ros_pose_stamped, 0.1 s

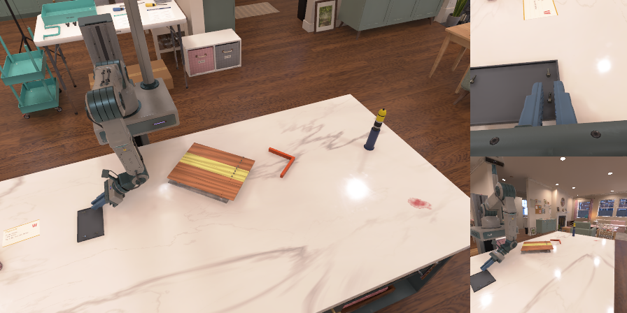R 382 -203 33, -5 -86 -50, -100 6 0, 12. Base. Camera 1300 31 1047, -66 26 -70, 38 92 -1
pose: {position: {x: 0.3823, y: -0.2031, z: 0.0329}, orientation: {x: 0.593, y: -0.632, z: 0.343, w: 0.362}}
gripper: {position: 0.0121}
base: {forward: 0.0000, left: 0.0000, turn_left: 0.000}

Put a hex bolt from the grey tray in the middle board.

pose: {position: {x: 0.3820, y: -0.2029, z: 0.0313}, orientation: {x: 0.589, y: -0.635, z: 0.342, w: 0.366}}
